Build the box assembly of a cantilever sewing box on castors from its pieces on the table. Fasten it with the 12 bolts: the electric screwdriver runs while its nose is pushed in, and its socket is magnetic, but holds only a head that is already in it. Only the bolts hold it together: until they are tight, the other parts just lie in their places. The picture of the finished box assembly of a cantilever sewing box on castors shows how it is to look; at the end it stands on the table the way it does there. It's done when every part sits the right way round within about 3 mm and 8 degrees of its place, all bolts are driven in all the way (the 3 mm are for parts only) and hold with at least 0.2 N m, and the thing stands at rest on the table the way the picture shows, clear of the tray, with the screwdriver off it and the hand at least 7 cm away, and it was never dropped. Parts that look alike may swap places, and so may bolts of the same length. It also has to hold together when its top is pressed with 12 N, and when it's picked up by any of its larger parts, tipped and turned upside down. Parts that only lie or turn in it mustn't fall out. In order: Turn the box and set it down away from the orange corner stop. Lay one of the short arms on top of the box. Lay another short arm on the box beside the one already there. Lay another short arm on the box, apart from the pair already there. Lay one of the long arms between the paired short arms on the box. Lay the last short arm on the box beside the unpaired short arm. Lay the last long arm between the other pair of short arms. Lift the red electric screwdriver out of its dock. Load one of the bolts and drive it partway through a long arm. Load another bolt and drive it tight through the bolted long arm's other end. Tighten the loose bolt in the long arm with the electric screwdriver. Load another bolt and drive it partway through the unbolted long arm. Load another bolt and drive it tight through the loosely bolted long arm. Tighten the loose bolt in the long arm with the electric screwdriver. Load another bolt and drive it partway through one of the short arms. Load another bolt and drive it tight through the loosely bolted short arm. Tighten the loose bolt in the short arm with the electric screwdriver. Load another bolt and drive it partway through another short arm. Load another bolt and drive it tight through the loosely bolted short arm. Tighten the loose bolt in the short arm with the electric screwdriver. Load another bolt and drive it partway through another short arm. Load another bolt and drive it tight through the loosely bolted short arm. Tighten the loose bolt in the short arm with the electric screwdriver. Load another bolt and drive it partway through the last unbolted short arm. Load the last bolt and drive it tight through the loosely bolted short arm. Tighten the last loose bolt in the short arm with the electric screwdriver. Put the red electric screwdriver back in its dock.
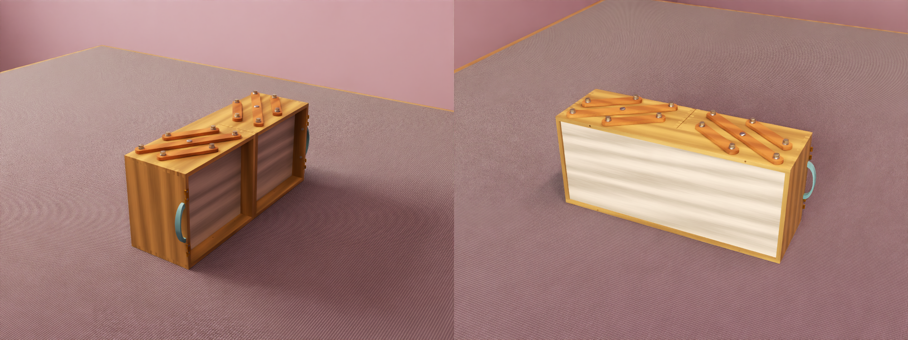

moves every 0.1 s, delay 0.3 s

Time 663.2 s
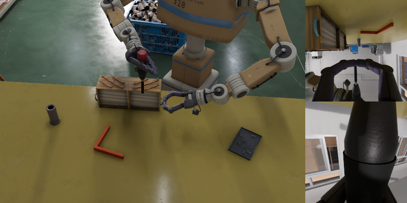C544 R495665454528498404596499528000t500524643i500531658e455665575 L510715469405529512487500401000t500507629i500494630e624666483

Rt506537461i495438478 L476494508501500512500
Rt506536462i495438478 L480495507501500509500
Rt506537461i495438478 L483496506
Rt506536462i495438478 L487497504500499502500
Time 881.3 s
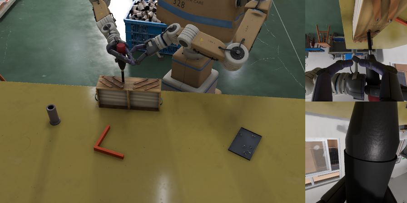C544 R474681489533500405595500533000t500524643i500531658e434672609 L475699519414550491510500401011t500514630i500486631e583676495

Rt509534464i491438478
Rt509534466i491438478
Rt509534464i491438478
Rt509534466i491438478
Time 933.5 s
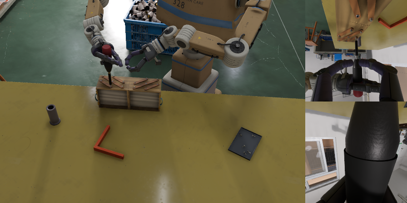C544 R462678483542500409591500542000t500524642i500531657e434666603 L473699506417550476527500404011t500514630i500486631e581668491

R503499501t510533466i490438477
R502500500t510533466i490438477
R502500500t510533466i490438477
R502500501t510533466i490438477
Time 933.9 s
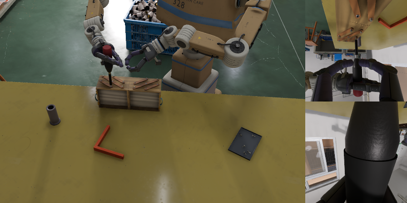C544 R462679483542500409591500542000t500524642i500531657e434667603 L473699506417550476527500404011t500514630i500486631e581668491

R502499501t510533466i490438477
Rt510533466i490438477
Rt510533466i490438477
Rt510533466i490438477
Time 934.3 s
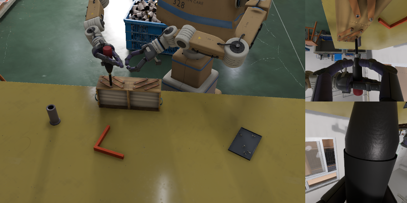C544 R462680483542499409591500542000t500524642i500531657e435667603 L473699506417550476527500404011t500514630i500486631e581668491

Rt510533466i490438477
Rt510533466i490438477
Rt510533466i490438477
Rt510533466i490438477
Rt510533466i490438477
Rt510533466i490438477
Rt510533466i490438477
Rt510533466i490438477
Rt510533466i490438477
Rt510533466i490438477
Rt510533466i490438477
Rt510533466i490438477
Rt510533466i490438477
Rt510533466i490438477
Rt510533466i490438477
Rt510533466i490438477
Rt510533466i490438477
Rt510533466i490438477
Rt510533466i490438477
Rt510533466i490438477
Rt510533466i490438477
Rt510533466i490438477
Rt510533466i490438477
Rt510533466i490438477
Rt510533466i490438477
Rt510533466i490438477
Rt510533466i490438477
Rt510533466i490438477
Rt510533466i490438477
Rt510533466i490438477
Rt510533466i490438477
Rt510533466i490438477
Rt510533466i490438477
Rt510533466i490438477
Rt510533466i490438477
Rt510533466i490438477
Rt510533466i490438477
Rt510533466i490438477
Rt510533466i490438477
Rt510533466i490438477
Rt510533466i490438477
Rt510533466i490438477
Rt510533466i490438477
Rt510533466i490438477
Rt510533466i490438477
Rt510533466i490438477
Rt510533466i490438477
Rt510533466i490438477
Rt510533466i490438477
Rt510533466i490438477
Rt510533466i490438477
Rt510533466i490438477
Rt510533466i490438477
Rt510533466i490438477
Rt510533466i490438477
Rt510533466i490438477
Rt510533466i490438477
Rt510533466i490438477
Rt510533466i490438477
Rt510533466i490438477
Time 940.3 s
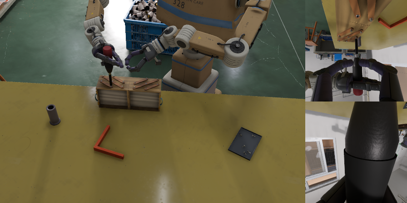C544 R462680483542500409591500542000t500524642i500531657e435667603 L473699506417550476527500404011t500514630i500486631e581668491

R501500500500500500500t510533466i490438477
R501502500t510533466i490438477
R502504501499500499500t510533466i490438477
R502505501t510533466i490438477
Rt510533466i490438477
R502503500t510533466i490438477
Rt510533466i490438477
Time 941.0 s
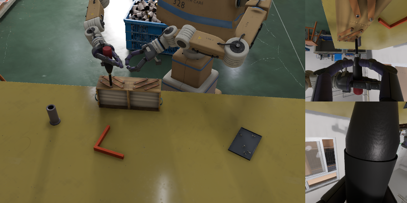C544 R462680483542499409591500542000t500524642i500531657e435668603 L473699506417550476527500404011t500514630i500486631e581668491

Rt510533466i490438477
Rt510533466i490438477
Rt510533466i490438477
Rt510533466i490438477
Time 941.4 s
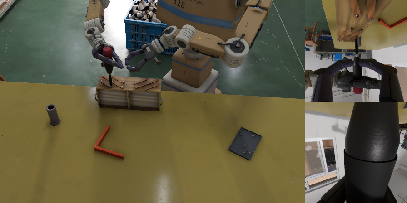C544 R462681483542499409591500542000t500524642i500531657e435668603 L473699506417550476527500404011t500514630i500486631e581668491

Rt510533466i490438477
Rt510533466i490438477
Rt510533466i490438477
Rt510533466i490438477
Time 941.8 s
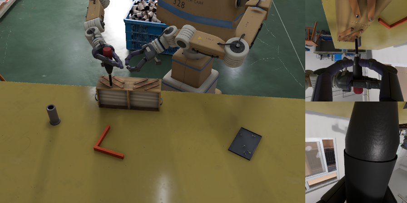C544 R462681483542500409591500542000t500524642i500531657e435668603 L473699506417550476527500404011t500514630i500486631e581668491

Rt510533466i490438477
Rt510533466i490438477
Rt510533466i490438477
R502501501t510533466i490438477
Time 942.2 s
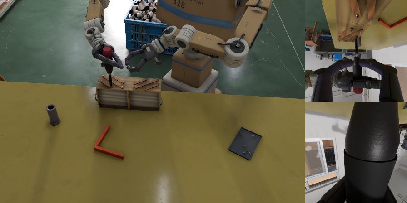C544 R462681483542499409591500542000t500524642i500531657e435668603 L473699506417550476527500404011t500514630i500486631e581668491

R502500501500500500500t510533466i490438477
R502499501t510533466i490438477
R502498500500500500500t510533466i490438477
Rt510533466i490438477
